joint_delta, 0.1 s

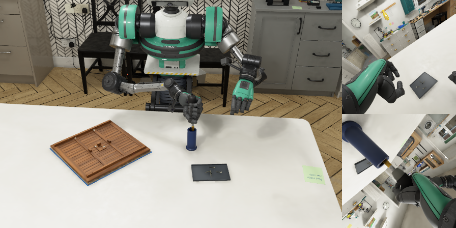R joints 43 13 -62 103 -16 -40 -46, 560 126 186, 100 -2 -3, 1 98 -20, 0, tips 35 65 102, 20 36 70, 5 35 71, -9 30 69, -20 30 69. L joints 40 39 -5 104 50 -79 11, 592 279 240, 19 -20 -96, -96 15 -22, 4, tips 17 -33 107, 18 -61 108, 6 -44 74, -10 -40 66, -21 -39 60. Torso joints 232. Base. Camera 1855 155 1027, -84 -7 -53, -9 100 0

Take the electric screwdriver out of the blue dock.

R543498506534561446474500t498508495i499509483m499508479r498511476l497511475 L518464464412517536447496t501497498i501506498m500500497r500500497l501500497 B500500500
